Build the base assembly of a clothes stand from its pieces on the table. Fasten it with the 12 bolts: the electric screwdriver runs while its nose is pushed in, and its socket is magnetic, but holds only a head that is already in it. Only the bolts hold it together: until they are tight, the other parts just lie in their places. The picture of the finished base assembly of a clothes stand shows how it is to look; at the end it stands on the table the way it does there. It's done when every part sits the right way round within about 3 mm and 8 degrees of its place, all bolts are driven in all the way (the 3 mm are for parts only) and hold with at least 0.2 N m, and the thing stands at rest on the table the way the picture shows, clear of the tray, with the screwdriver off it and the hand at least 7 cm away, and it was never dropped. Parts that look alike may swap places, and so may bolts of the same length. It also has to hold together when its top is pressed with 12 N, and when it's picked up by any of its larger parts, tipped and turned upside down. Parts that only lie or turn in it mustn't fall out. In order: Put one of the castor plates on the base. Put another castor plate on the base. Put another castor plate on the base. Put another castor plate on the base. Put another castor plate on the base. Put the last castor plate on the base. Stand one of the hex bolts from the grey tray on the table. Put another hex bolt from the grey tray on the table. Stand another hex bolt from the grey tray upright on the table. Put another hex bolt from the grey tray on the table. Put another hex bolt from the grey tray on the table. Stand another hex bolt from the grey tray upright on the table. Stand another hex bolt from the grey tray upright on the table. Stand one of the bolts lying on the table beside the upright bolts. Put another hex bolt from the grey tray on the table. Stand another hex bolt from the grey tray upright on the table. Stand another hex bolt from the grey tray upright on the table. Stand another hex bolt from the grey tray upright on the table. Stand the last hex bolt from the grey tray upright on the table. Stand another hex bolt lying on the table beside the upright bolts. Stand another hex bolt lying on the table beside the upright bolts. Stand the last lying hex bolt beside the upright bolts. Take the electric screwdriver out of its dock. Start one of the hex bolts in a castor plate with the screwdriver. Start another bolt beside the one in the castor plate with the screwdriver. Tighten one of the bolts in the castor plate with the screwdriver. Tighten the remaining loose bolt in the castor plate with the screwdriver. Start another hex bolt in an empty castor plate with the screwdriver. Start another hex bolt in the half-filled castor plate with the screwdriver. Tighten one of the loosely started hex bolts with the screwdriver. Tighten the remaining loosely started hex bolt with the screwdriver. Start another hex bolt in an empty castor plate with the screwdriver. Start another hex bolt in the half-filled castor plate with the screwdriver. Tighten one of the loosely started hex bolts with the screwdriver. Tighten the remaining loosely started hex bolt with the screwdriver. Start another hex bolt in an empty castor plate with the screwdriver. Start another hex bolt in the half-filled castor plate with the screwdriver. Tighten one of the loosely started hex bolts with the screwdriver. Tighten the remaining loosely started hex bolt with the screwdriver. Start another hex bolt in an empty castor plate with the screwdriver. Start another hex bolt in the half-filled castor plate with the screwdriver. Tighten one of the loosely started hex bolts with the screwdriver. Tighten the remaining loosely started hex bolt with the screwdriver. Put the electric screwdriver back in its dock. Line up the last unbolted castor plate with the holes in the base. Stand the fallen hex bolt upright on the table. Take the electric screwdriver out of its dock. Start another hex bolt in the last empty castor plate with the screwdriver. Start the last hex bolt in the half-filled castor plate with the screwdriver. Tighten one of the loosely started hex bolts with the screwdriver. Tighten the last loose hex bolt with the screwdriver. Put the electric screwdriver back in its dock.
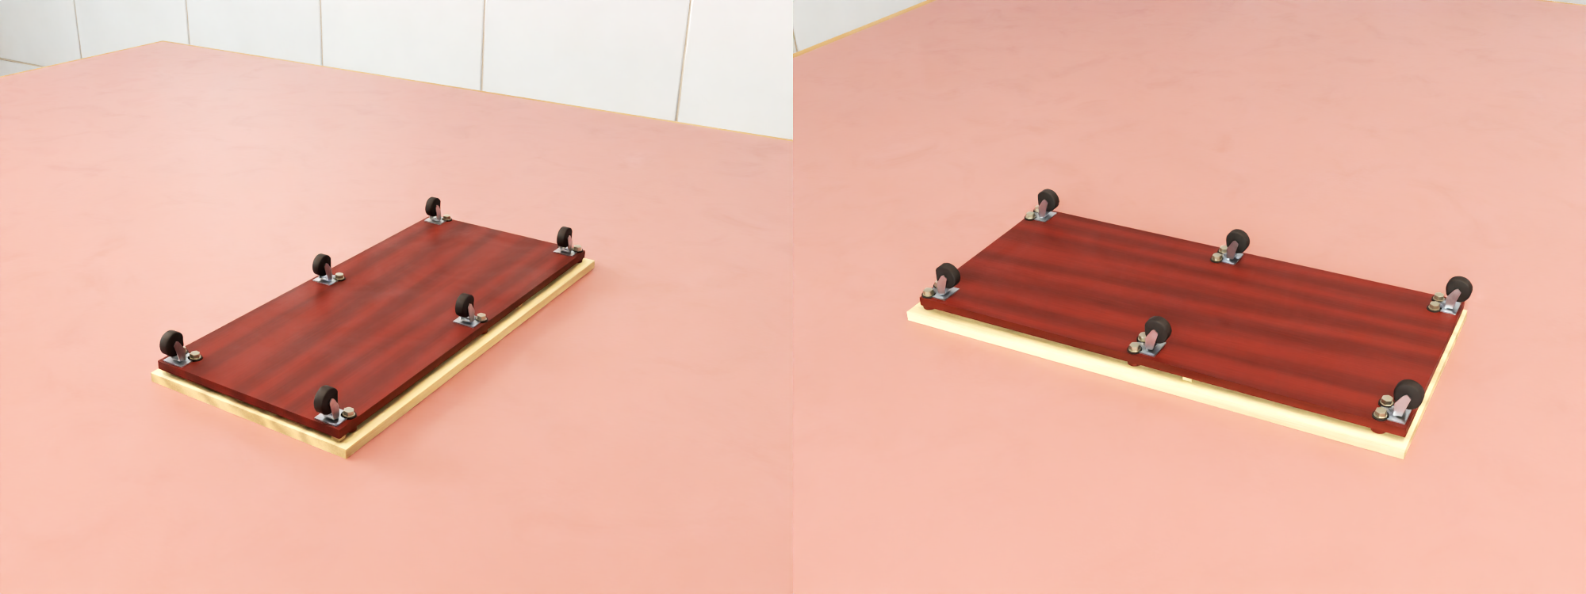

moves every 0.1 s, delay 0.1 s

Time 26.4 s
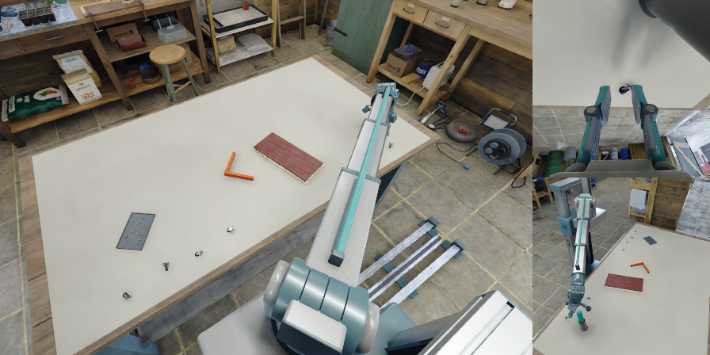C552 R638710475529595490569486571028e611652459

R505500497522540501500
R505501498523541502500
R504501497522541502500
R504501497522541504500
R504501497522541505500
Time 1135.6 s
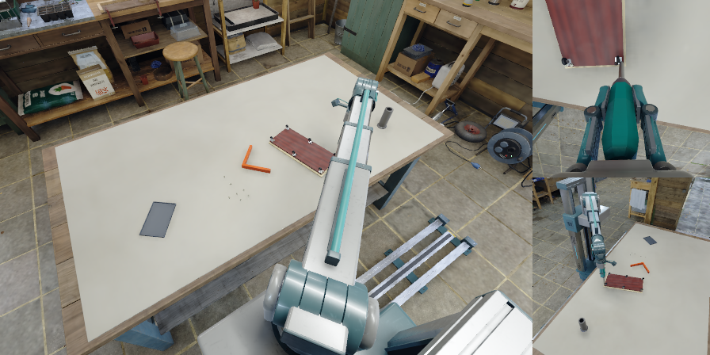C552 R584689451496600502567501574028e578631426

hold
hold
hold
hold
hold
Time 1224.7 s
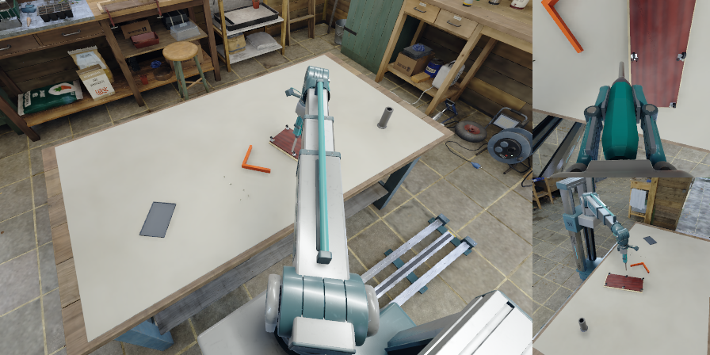C552 R532677447487599500568509573028e537621421

R441499461499499497500
R442499460499499497500
R442499459
R442501459500499498500
R442503460500499498500
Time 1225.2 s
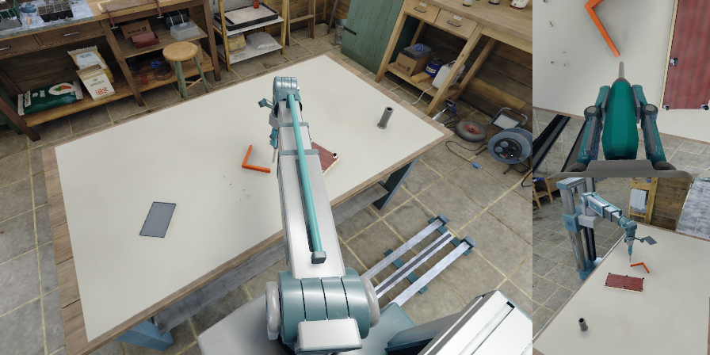C552 R509677431493600499568506573028e515621406

R442505462499499497500
R443506463499499497500
R447509465499500497500
R453515468499500497500
R462520474499500497500
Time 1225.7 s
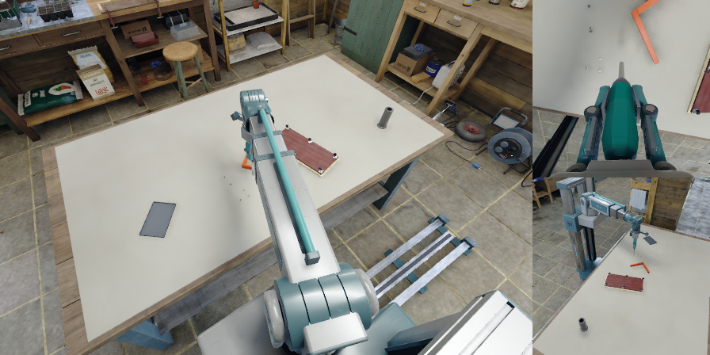C552 R486679416497600499567503574028e495622392

R473524481
R483522488
R491515494
R496507497500500500500
hold
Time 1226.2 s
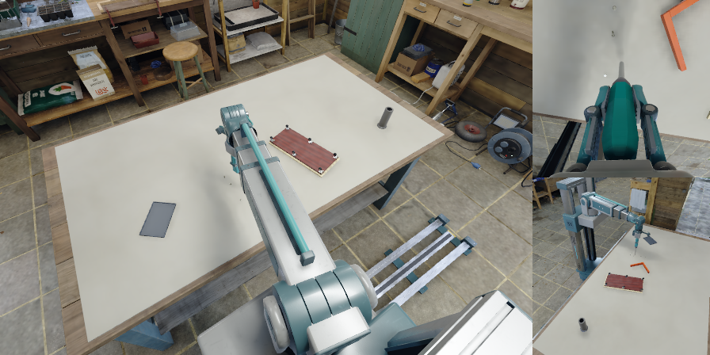C552 R476687408500600498568501574028e484629386

hold
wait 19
R500500500
R503502498
R506505496499500500500
R507505495
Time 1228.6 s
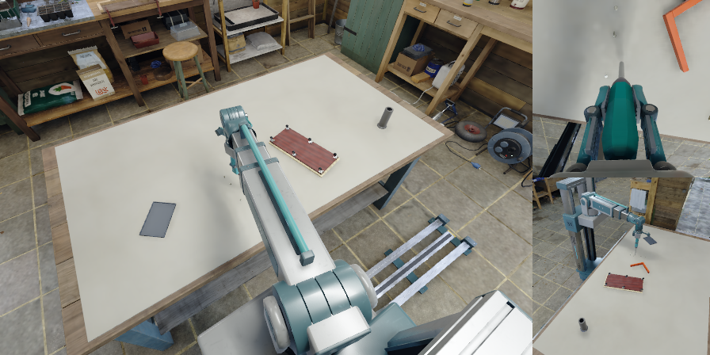C552 R475688408500600498568501574028e484630385

hold
R503501498
hold
hold
hold
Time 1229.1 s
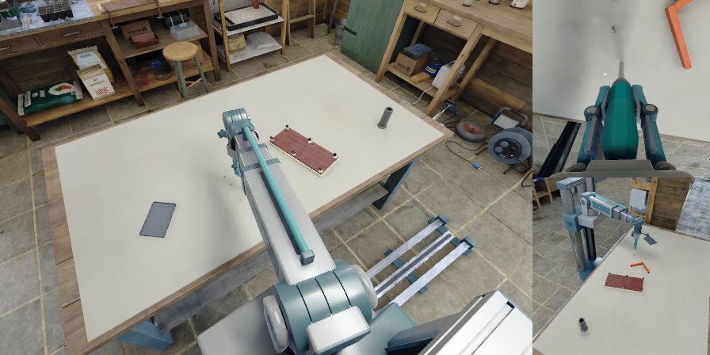C552 R477689407500600497568502574028e486631384

hold
hold
hold
hold
R500500500
R500501500
R500502500
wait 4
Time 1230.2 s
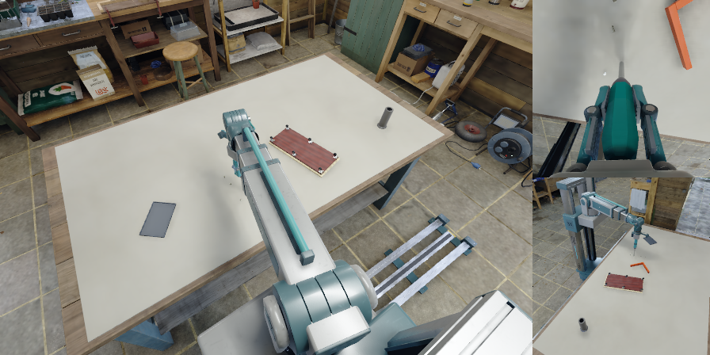C552 R477690407500600497568502574028e486632384

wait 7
R500500500
R500502500
R499504500
R499505500
R500504500
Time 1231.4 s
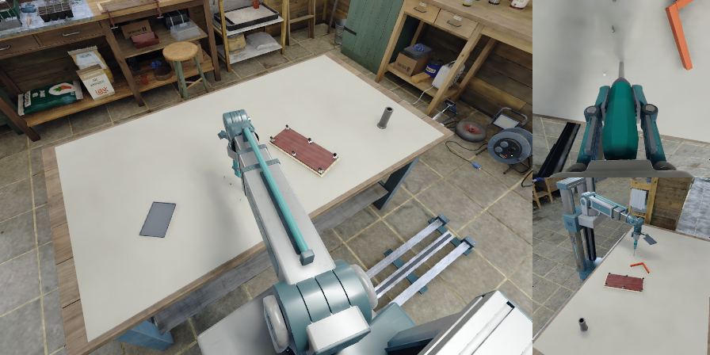C552 R477691407500600497568502574028e486632384

R500504500
hold
hold
hold
hold
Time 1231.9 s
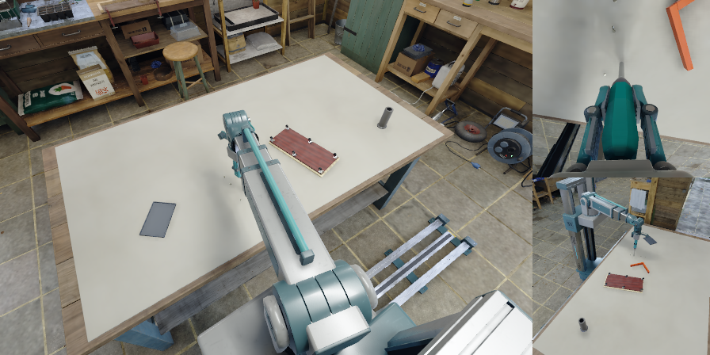C552 R477691407500600497567502574028e486632385

R500501500
R500500500
R500498500
hold
hold
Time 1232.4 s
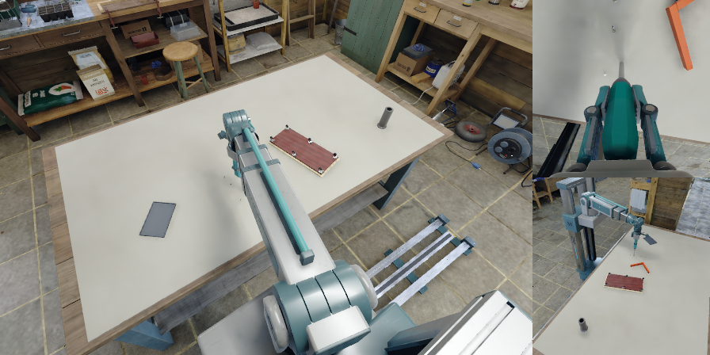C552 R477691407500600497567502574028e486632385

hold
hold
hold
hold
hold
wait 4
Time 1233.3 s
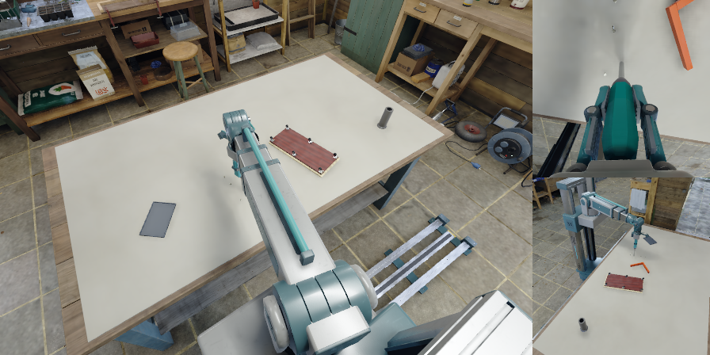C552 R477691407500600497568502574028e486632384

hold
hold
hold
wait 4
R500499501
R500497500
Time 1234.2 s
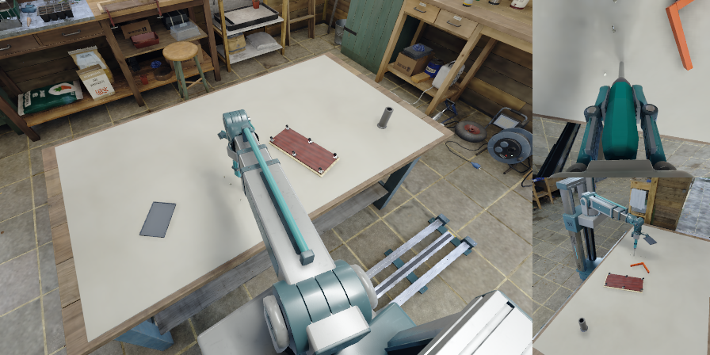C552 R477691407500600497568502574028e486632384

R500493500
R501487500
R502478502
R507469505
R514460511
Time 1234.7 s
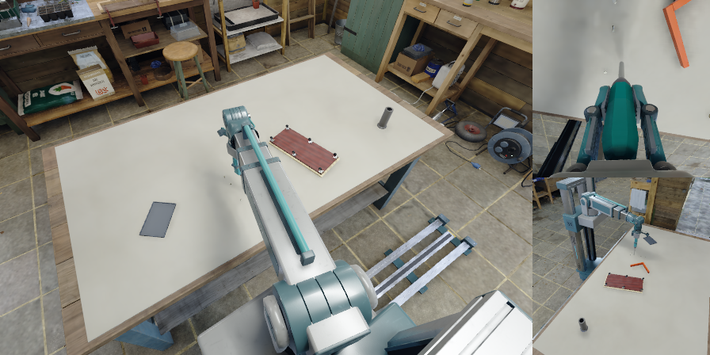C552 R478686407500600497568502574028e486629384

R525459519501500501500
R536465529
R544475536
R549484542501500500500
R551490544501500500500
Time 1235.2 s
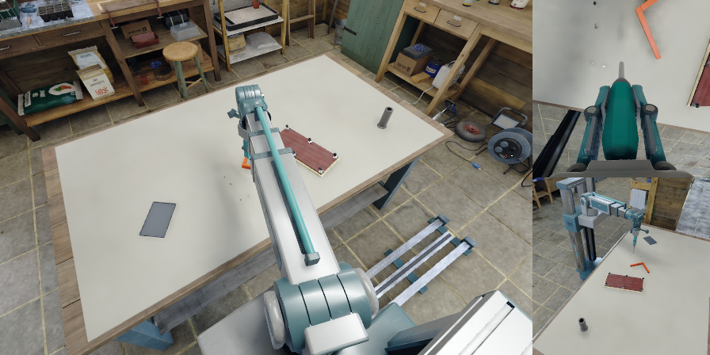C552 R489673416499600498568502574028e494618391

R552494545502500500500
R553496545502500501500
R554496545
R555497544
R556497543501500500500
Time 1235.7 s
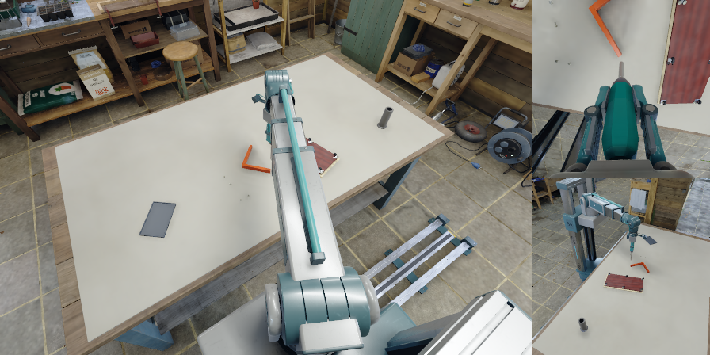C552 R509671434498600499567502574028e511616407

R556499542502500501500
R555501542
R555502543
R555503544501500500500
R554504544501500500500
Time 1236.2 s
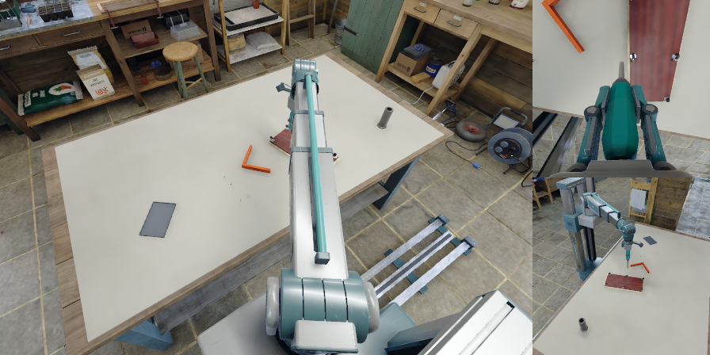C552 R531671451496600501567502574028e530615423

R553506543
R548509539502500500500
R542514535
R532519527
R523522519
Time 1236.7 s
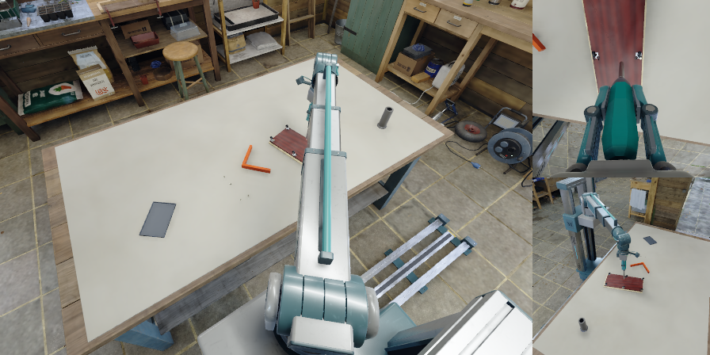C552 R550675467495600502567501574028e548618439

R514519511
R507512505500500501500
R503505502
hold
R500499500500500500500
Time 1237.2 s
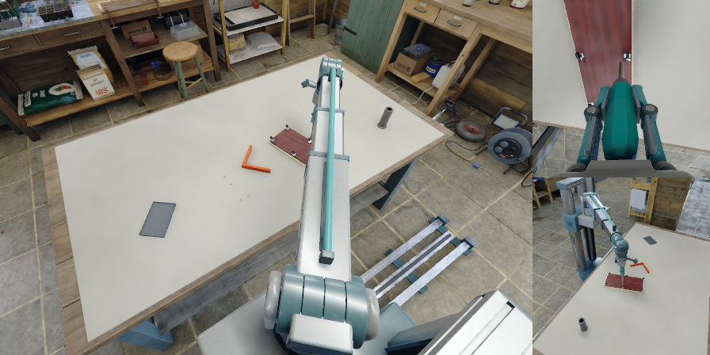C552 R555681471495600502567502574028e554624444

R500499500
hold
hold
hold
hold
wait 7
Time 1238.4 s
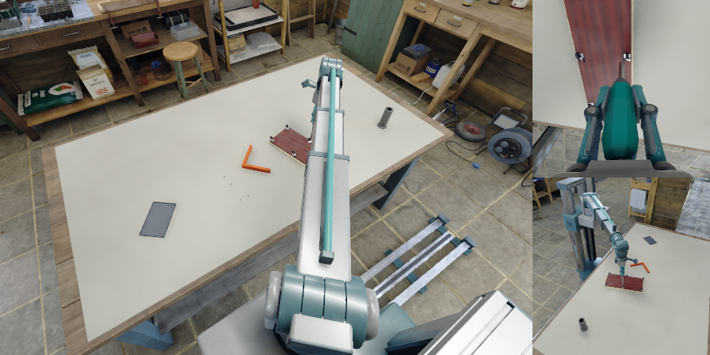C552 R555681471495600502567502574028e554624445

hold
hold
hold
hold
hold
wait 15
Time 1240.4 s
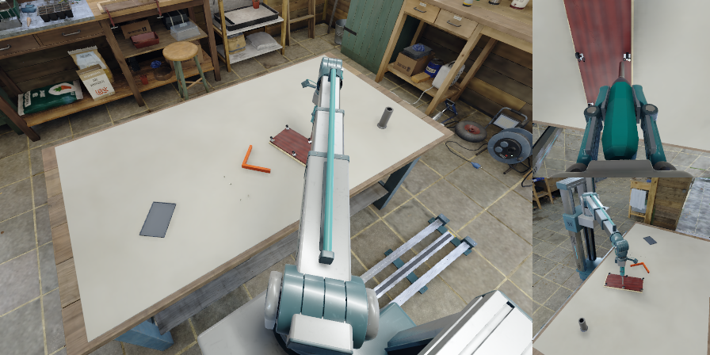C552 R555681471495600502567502574028e554624445

hold
hold
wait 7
R501503501
R503509504
R504516506499500501500
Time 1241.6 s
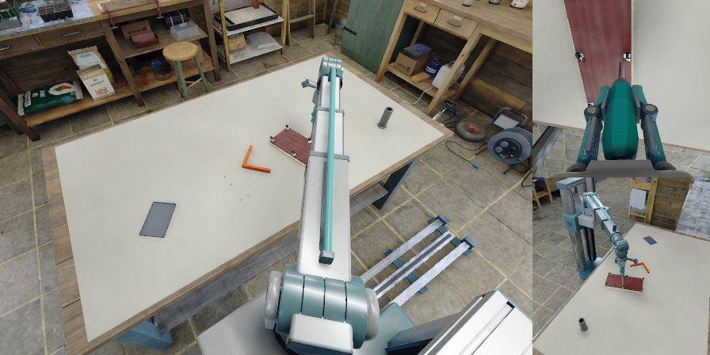C552 R555681471495600502567502574028e554624445

R504516506
hold
R501504502
hold
hold
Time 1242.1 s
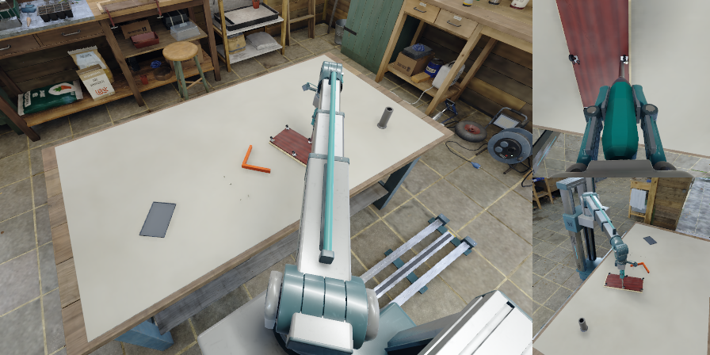C552 R556686473494600502567503574028e555628447

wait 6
R500501500
R500503500
R500506500
R500507500
R500506500
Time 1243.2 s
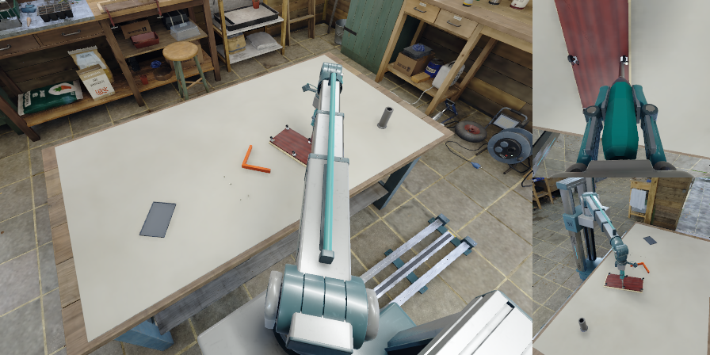C552 R556687473494600501567503574028e555629447

R500499500
hold
hold
hold
hold
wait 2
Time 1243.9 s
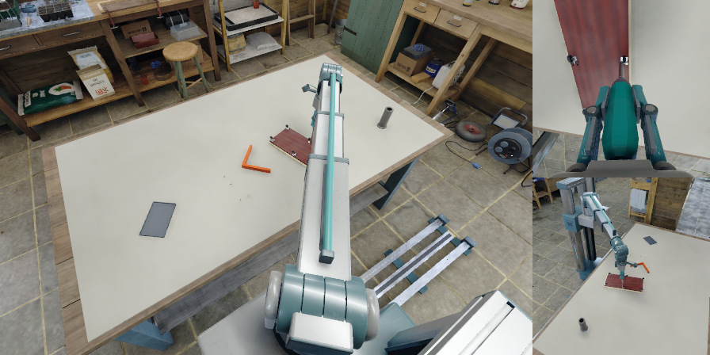C552 R556688473494600501567503574028e555630447

hold
hold
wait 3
R500500499
hold
R501500499
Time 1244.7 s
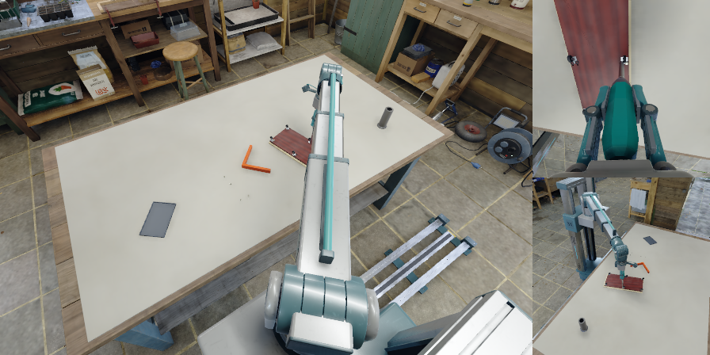C552 R556688473494600501567503574028e555630447

hold
hold
hold
hold
hold
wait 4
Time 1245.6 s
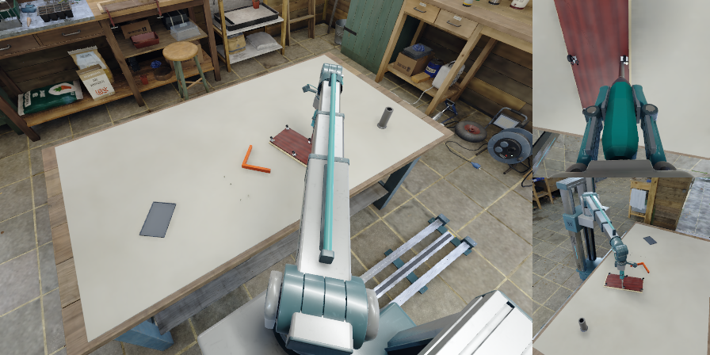C552 R556688473494600502567503574028e555630447

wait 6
R500500500
hold
R501500500
hold
hold
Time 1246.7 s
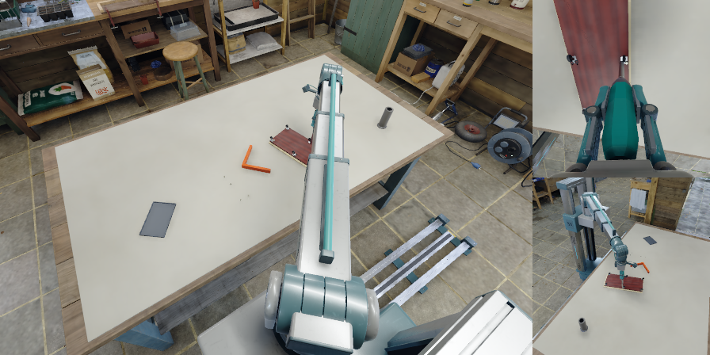C552 R556688473494600502567503574028e555630447

hold
hold
R500500501
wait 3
R500500500
hold
hold
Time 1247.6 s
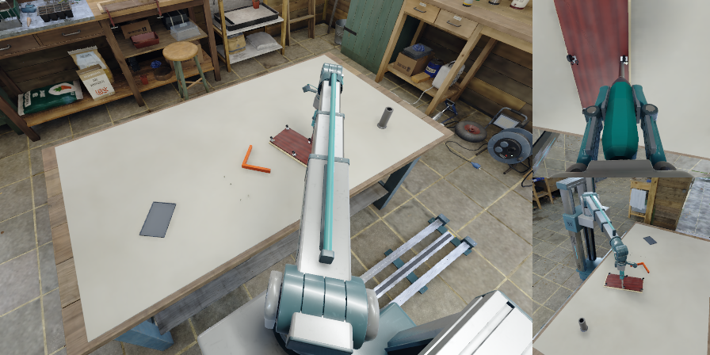C552 R556688473494600501567503574028e556630447

hold
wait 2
R500501500
R499503500
R499505500
R499506500
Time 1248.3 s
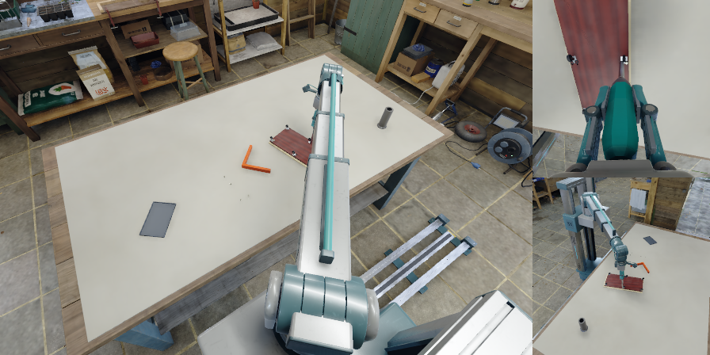C552 R556688473494600501567503574028e556630447

R499506500
hold
hold
hold
hold
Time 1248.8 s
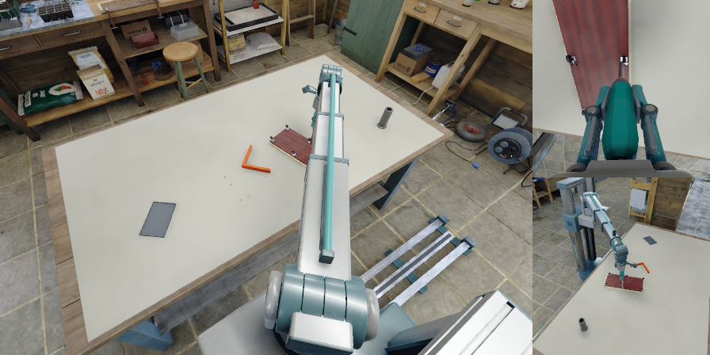C552 R556689473494600502567503574028e555631447

hold
hold
hold
hold
hold
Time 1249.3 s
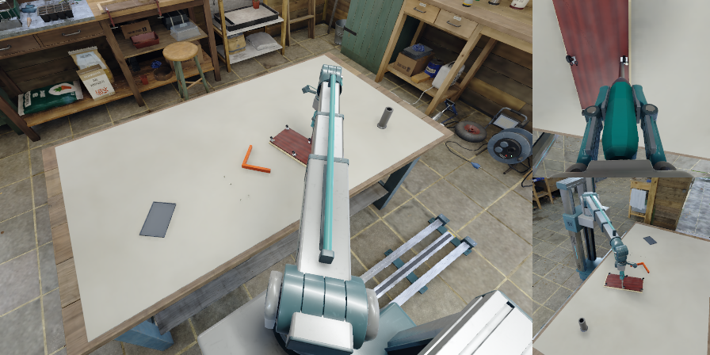C552 R556689473494600502567502574028e555631447

R500502500
R500501500
R501499500
R501499500
R500499500
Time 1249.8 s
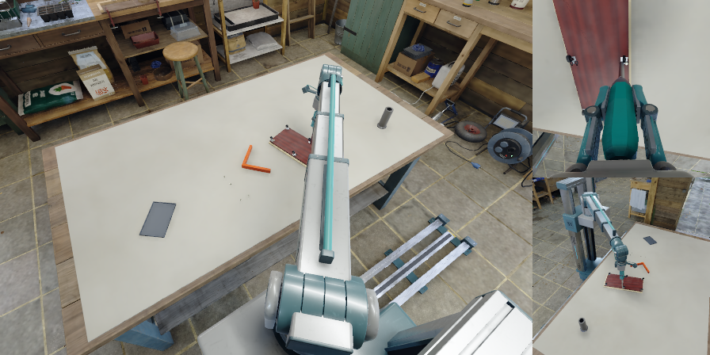C552 R556688473494600502567503574028e555631447

hold
hold
hold
hold
hold
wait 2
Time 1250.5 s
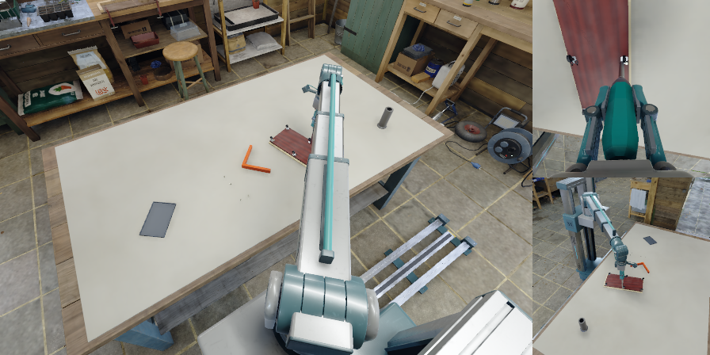C552 R556688473494600502567503574028e555630447

hold
R500500499
R500500498501500500500
R500501496503500500500
R501501494505500500500
R500501491508500500500
R499502487511501498500
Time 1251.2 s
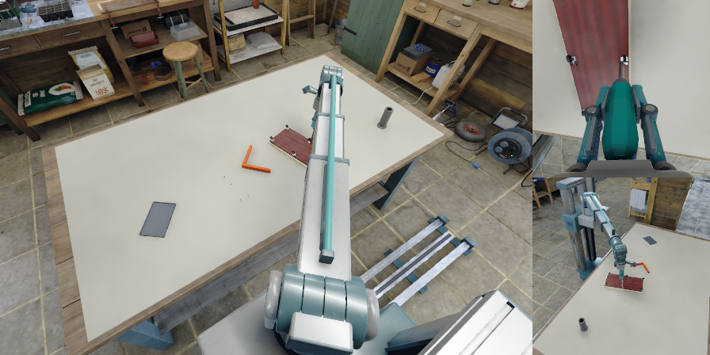C552 R556688472494600506567500574028e555630444

R498502485513501498500
R499502484514501499500
R501503484514500501500
R503504485514500502500
R503504486513500502500
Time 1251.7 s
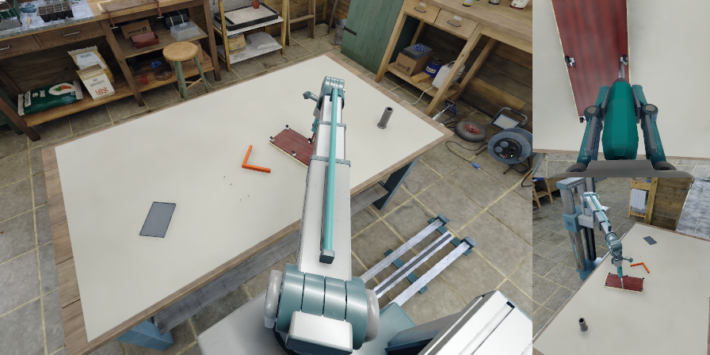C552 R556689466494597523568486572028e554632429

R503505487511500502500
R502504490509500502500
R502503493506500501500
R501502495504500501500
R500500497
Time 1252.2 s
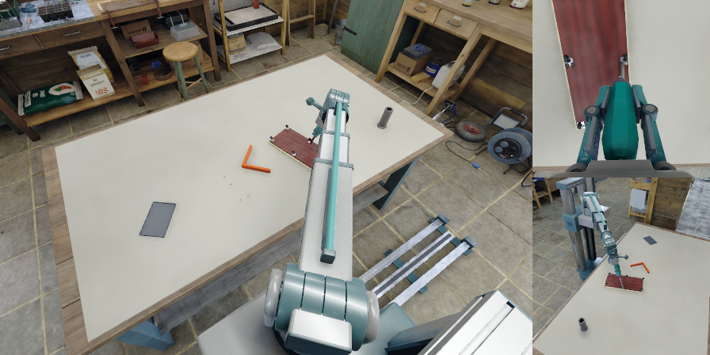C552 R557690461492593537568478570028e556635416

R500499498
R500497498
R500496498
hold
hold
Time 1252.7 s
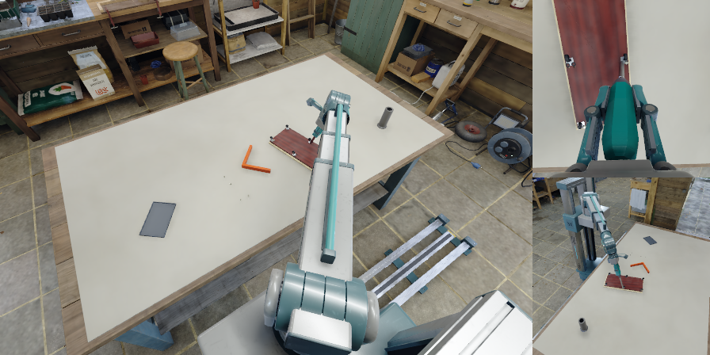C552 R557690460491592538568478570028e557636414

hold
hold
hold
hold
hold
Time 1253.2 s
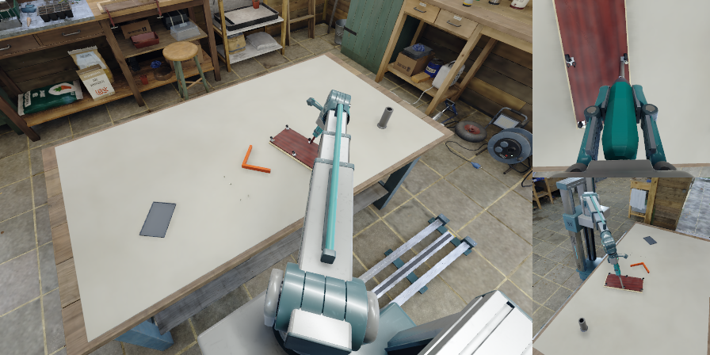C552 R557690460491592538568478570028e557635414

R500496504496500499500
R500493509491500499500
R500489516485500498500
R501488520481499498500
R501490522480499498500
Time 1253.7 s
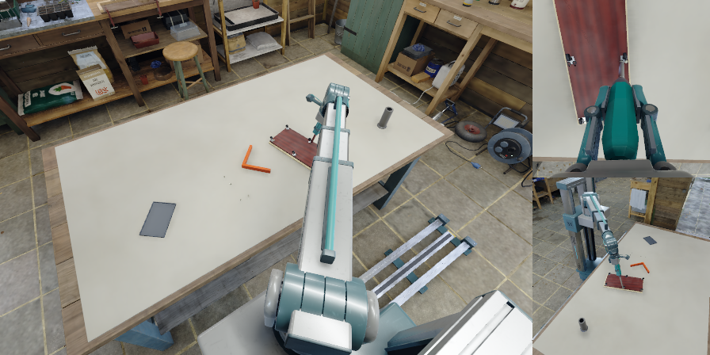C552 R557688463493596528568484571028e556633420

R502493523481499498500
R502496521484500498500
R501498518486500499500
R500501512
R498502508495500500500
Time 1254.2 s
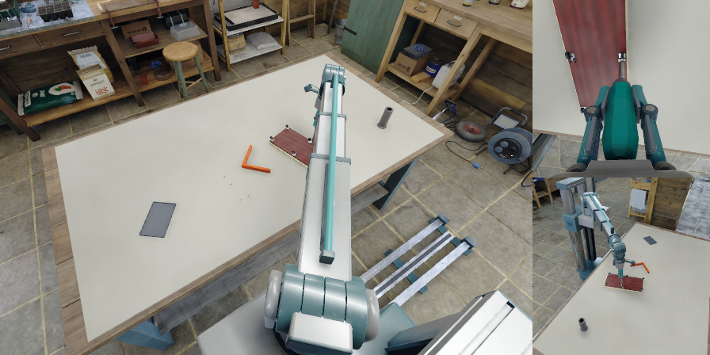C552 R558686471495600505567500574028e556628442

R497502505
R497501504
R497500503
R497499503
R498499502
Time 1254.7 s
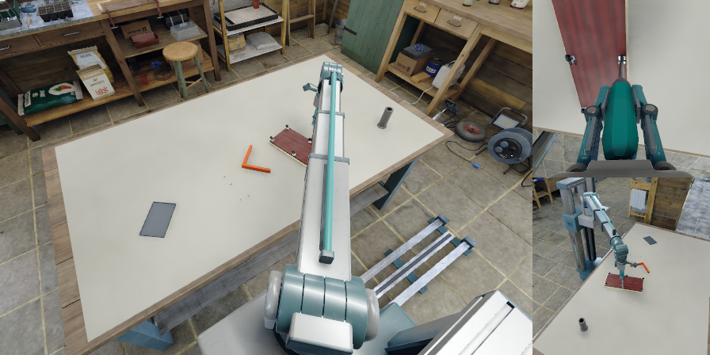C552 R557687473495600502567502574028e555629447

R498499502
hold
hold
R500500500
R502499499
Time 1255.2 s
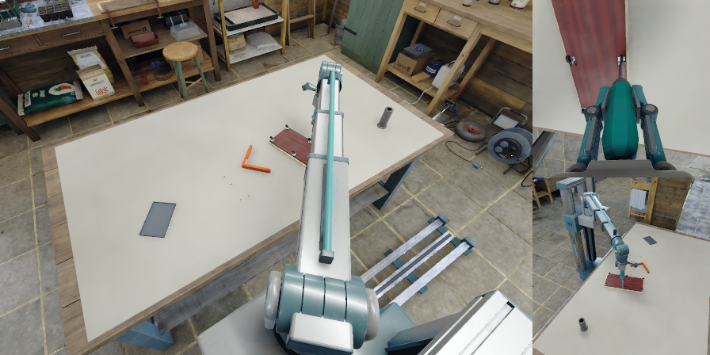C552 R556686474496600502568502574028e555629448

R503499499
R505498499
R505497500
R504497502
hold
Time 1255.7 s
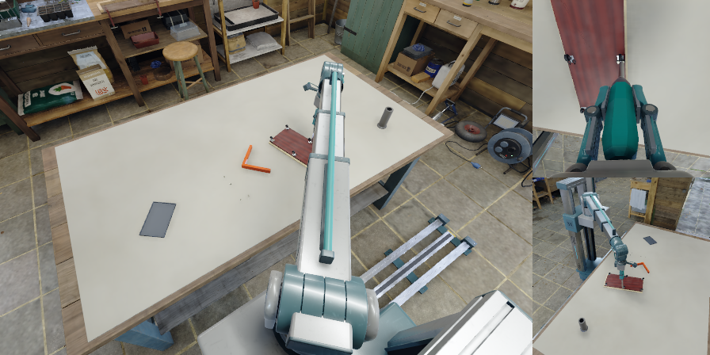C552 R558686474495600503567502574028e556629447

hold
hold
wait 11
R500501500
R500503501
R500505501
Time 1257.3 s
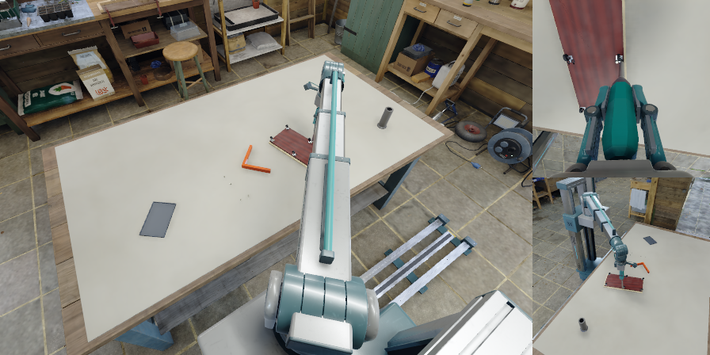C552 R558686474495600503567502574028e556628448

R500505501
R499505500
R499506500
R499507500
R500509501
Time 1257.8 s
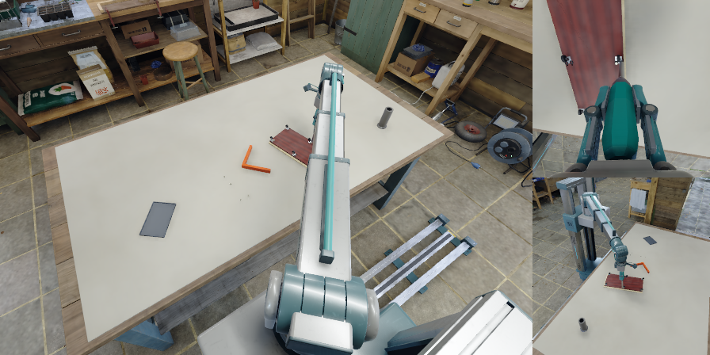C552 R558688475495600503568501574028e556630448

R500508501
hold
hold
hold
hold
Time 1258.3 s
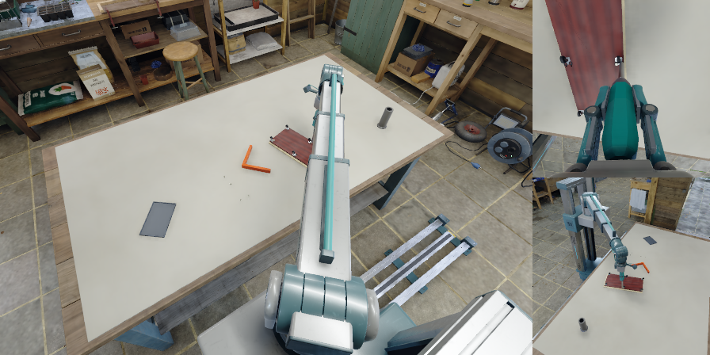C552 R558689475495600503567502574028e556631449

hold
hold
hold
hold
hold
